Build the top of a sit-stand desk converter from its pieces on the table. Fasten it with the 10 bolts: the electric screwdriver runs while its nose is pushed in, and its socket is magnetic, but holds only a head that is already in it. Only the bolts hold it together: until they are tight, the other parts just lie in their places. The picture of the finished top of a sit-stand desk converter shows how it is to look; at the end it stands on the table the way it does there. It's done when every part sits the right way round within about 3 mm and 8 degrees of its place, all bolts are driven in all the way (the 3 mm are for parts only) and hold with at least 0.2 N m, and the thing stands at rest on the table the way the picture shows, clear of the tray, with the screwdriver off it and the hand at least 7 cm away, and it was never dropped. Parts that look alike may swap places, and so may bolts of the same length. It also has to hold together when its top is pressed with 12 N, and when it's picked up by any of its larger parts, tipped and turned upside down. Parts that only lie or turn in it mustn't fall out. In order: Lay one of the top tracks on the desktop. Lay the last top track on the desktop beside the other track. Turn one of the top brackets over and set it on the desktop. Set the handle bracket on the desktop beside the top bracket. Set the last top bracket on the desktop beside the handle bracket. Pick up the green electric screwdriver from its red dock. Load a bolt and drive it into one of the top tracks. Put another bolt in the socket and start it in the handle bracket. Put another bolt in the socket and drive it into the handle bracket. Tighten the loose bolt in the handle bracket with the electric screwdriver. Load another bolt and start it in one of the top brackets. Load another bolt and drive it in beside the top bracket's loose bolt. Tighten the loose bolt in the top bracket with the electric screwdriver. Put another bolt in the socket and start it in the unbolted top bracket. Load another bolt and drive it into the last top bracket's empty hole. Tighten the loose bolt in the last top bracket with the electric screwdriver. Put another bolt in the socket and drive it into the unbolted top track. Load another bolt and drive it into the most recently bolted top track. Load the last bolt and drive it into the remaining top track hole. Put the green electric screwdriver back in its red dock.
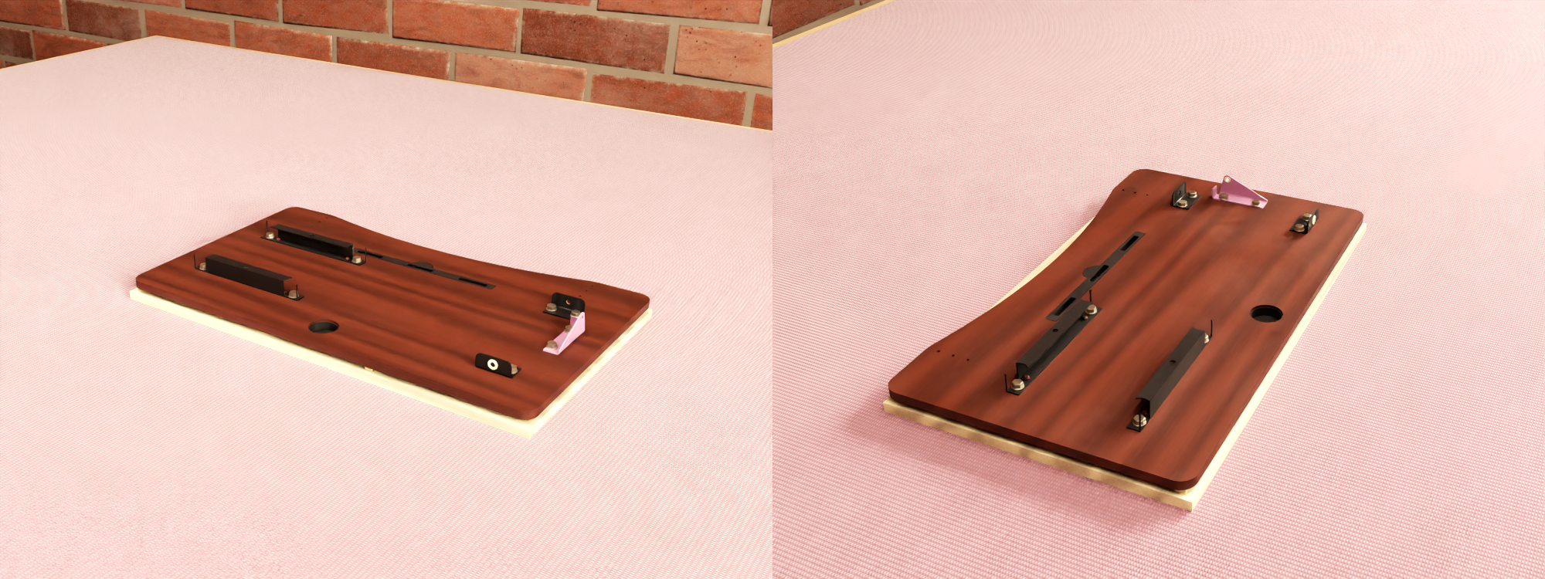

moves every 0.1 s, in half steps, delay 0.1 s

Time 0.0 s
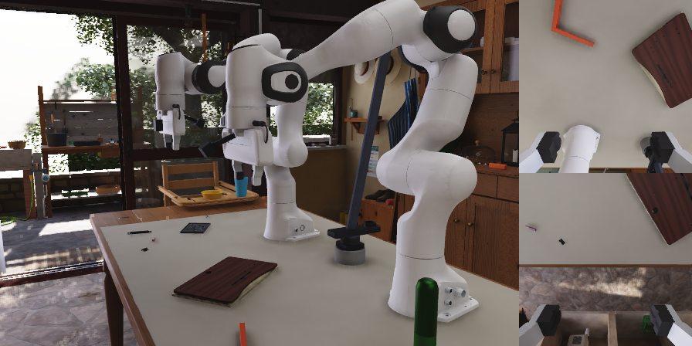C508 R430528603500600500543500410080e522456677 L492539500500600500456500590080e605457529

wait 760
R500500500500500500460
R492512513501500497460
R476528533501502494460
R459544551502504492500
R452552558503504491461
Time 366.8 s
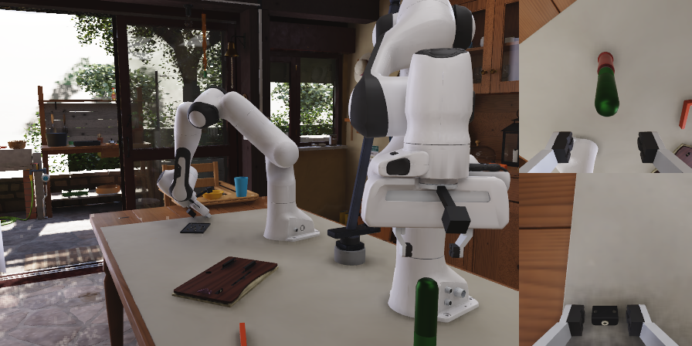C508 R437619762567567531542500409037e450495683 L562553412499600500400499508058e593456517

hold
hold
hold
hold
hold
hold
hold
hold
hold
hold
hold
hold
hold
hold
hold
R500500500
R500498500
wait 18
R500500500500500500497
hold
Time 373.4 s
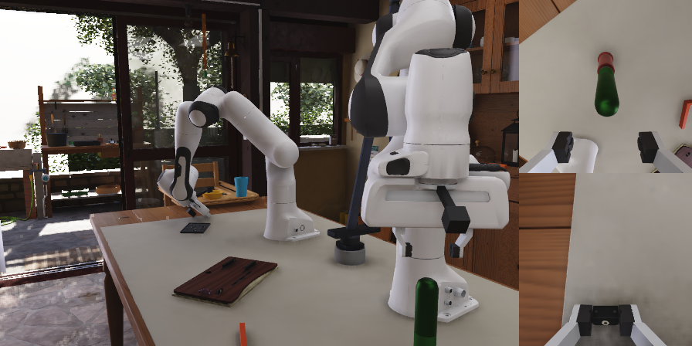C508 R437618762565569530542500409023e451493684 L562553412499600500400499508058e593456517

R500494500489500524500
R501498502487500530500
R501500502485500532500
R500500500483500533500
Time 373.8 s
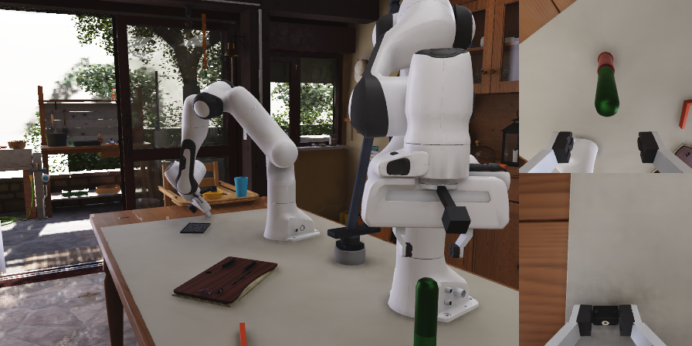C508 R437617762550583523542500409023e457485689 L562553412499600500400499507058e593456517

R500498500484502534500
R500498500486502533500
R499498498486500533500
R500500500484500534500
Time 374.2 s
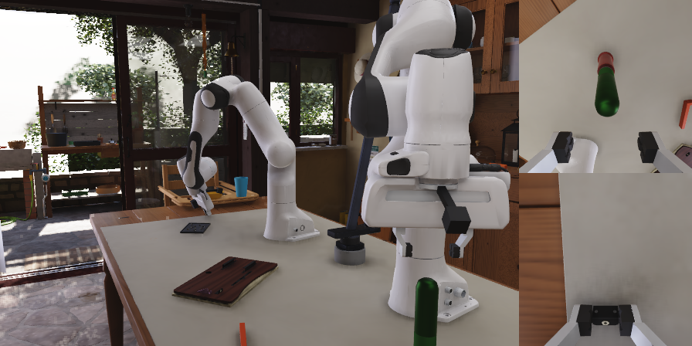C508 R437617762529595514542501409023e466478697 L562553412499600500400499508058e593456517

R500500500484500534500
R500500500485500532500
R500500500485500532500
R500500500484502534500
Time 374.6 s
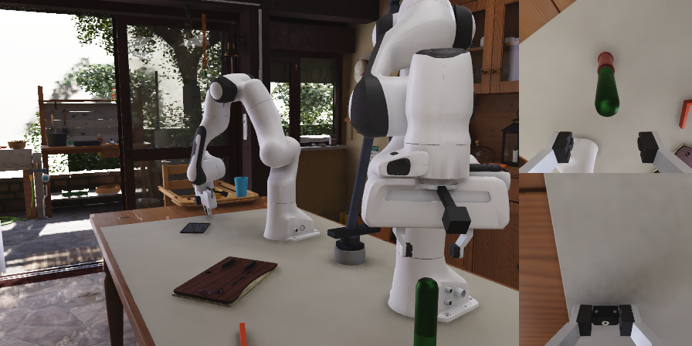C508 R437617762508600505542501409023e473476705 L562553412499600500400499508058e593456517

R500502500484502534500
R498500501484500534500
R500502500483500533500
R500502500483500533500
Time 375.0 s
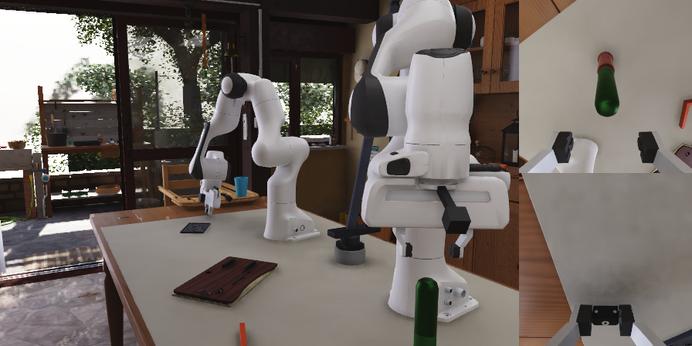C508 R438618762482598493541501409023e487475720 L562553412499600500400499508058e593456517

R499504498484500534500
R500502500484500534500
R500502500485500532500
R498502501487502528500
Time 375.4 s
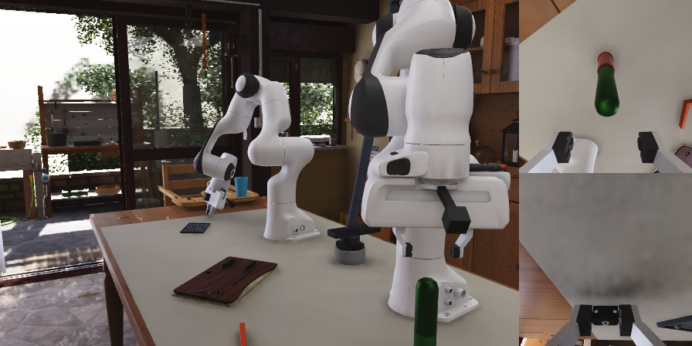C508 R438618762460590483541501409023e502478732 L562553412499600500400499507058e593456517

R497502499488502522500
R497502499493500514500
R497504499
hold
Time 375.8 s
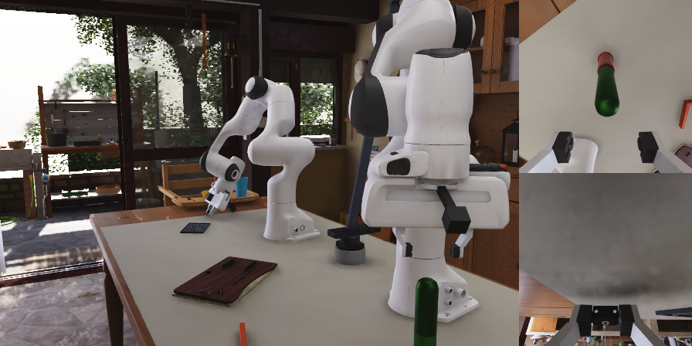C508 R438619762451585479541501409023e509482737 L562553412499600500400499507058e593456517

R500502500
hold
R500502500
hold
R500500500
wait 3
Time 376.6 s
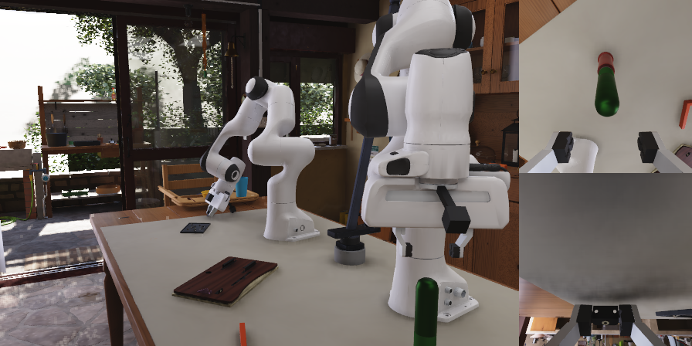C508 R438619762451585479541501409023e509482738 L562553412499600500400499508058e593456517

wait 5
R500500500500500500516
hold
hold
hold
hold
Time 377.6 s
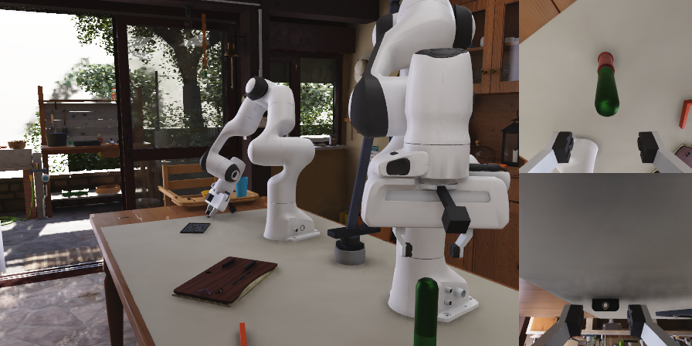C508 R438619762451585479541501409039e509482738 L562553412499600500400499508058e593456517

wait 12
R507488503499500498500
R516468506501500494500
R517458508507500488503
R507466503509500477500
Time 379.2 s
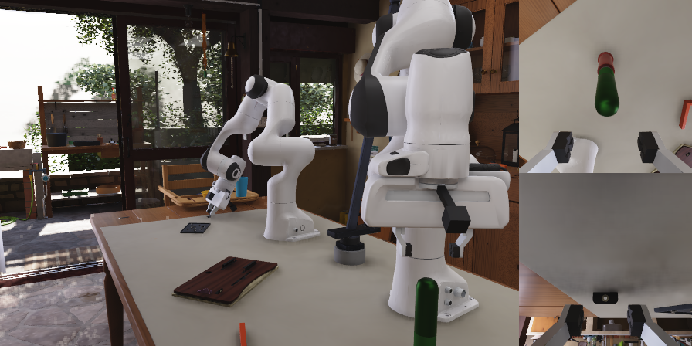C508 R440615763453586480541501409039e507476731 L562553412499600500400499507058e593456517

R497476499513500470500
R493478497516498466497
R493476497516498466500
R492476496516500466500
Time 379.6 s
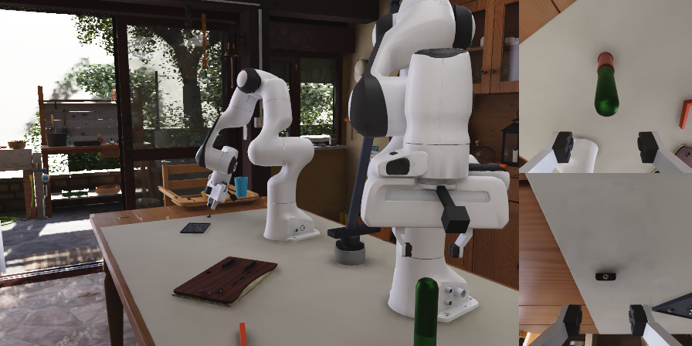C508 R440610763470594487541500409042e499471721 L562553412499600500400499508058e593456517

R493478497515500468500
R493480497515498468500
R494496499512498475500
R496520498509500485500
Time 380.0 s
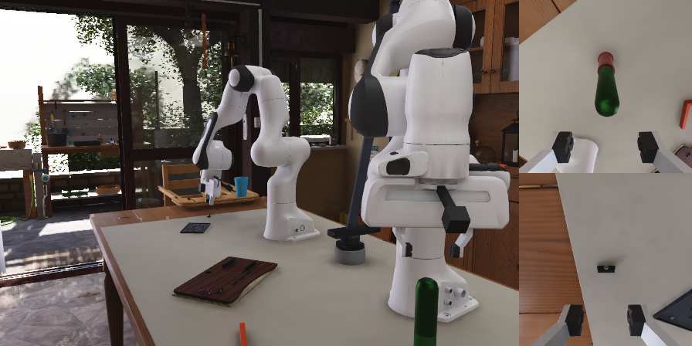C508 R438605762495600498541501409039e491467709 L562553412499600500400499508058e593456517

R501532497503500493503
hold
hold
R500500500500500500497
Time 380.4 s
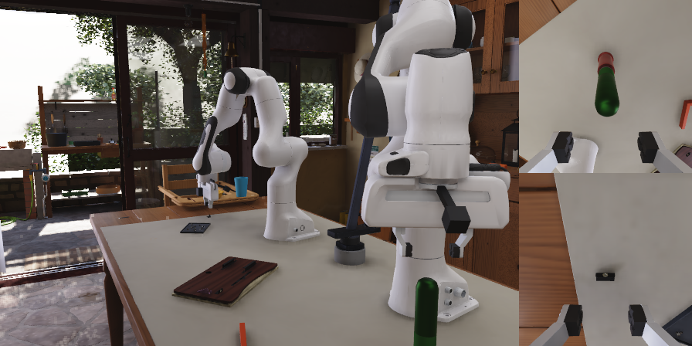C508 R438609762499600500542501409042e488469710 L562553412499600500400499508058e593456517

hold
R500500500
hold
hold
hold
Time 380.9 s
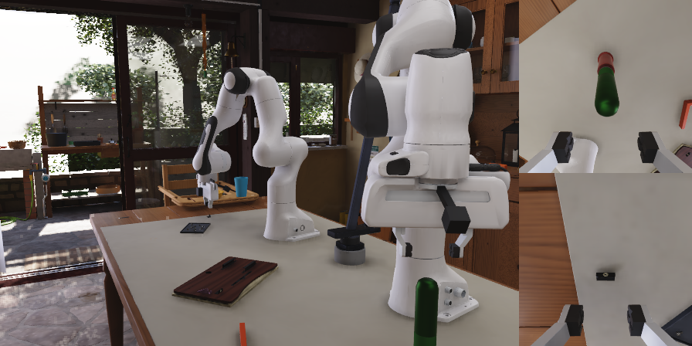C508 R438609762499600500541501409039e487469710 L562553412499600500400499508058e593456517

R500500500500500500503
hold
hold
R500500500500500500497
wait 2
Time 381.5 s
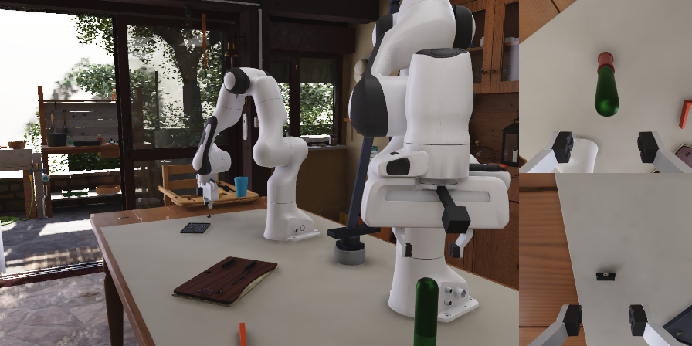C508 R438609762499600500541501409042e487469710 L562553412499600500400499508058e593456517

R500500500500500500497
hold
hold
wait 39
R500510500
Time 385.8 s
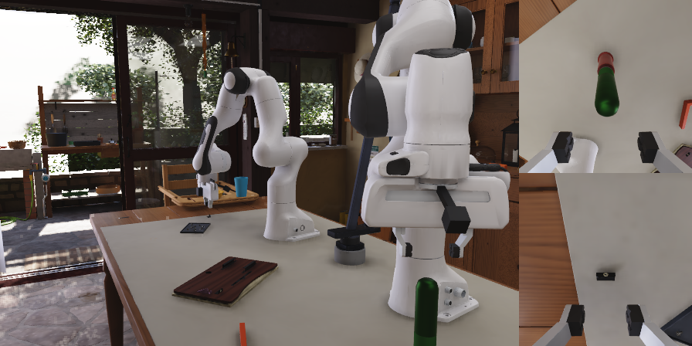C508 R438609762499600500541501409037e487469710 L562553412499600500400499508058e593456517

R500528500
R502542499
R501542502502500499500
R503534501
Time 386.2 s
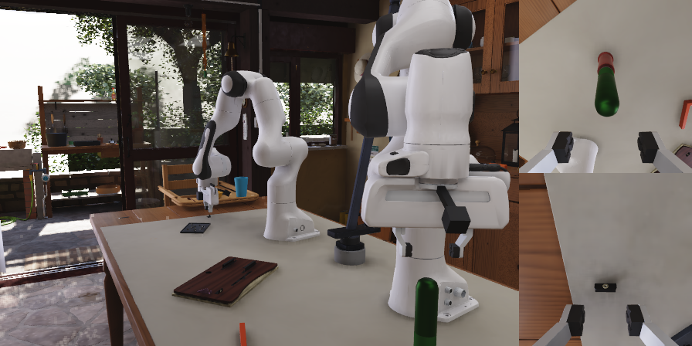C508 R438615762500600500541500409037e485472713 L562553412499600500400499508058e593456517

R502522499
R500510500
R498506501
R500506500
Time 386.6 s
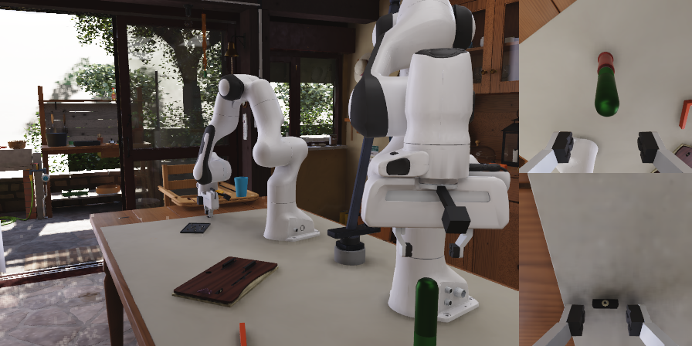C508 R438619762500600501541501409037e481475716 L562553412499600500400499508058e593456517

R502506499
R500504500
hold
R500502500
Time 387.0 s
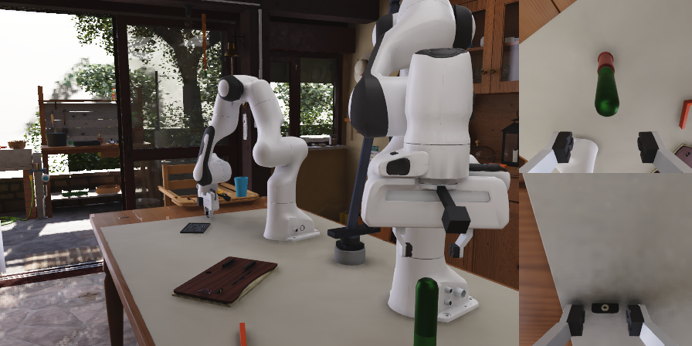C508 R438620762500600501541501409037e481476717 L562553412499600500400499508058e593456517

hold
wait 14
R500500500500500500497
hold
hold
